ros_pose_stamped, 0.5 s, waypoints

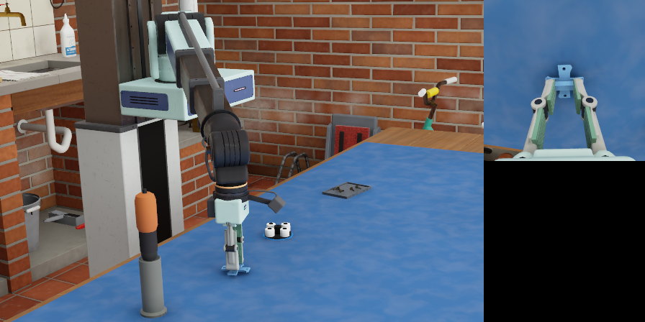R 596 -569 787, 0 0 -100, 34 -94 0, 25. Base. Camera 1461 -1806 1379, -54 80 -25, 83 55 -4
pose: {position: {x: 0.5958, y: -0.5688, z: 0.7869}, orientation: {x: 0.985, y: 0.174, z: 0.001, w: 0.002}}
gripper: {position: 0.0248}
base: {forward: 0.0000, left: 0.0000, turn_left: 0.000}

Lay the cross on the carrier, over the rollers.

pose: {position: {x: 0.5881, y: -0.5062, z: 0.8289}, orientation: {x: 0.997, y: 0.081, z: 0.001, w: 0.002}}
gripper: {position: 0.0163}
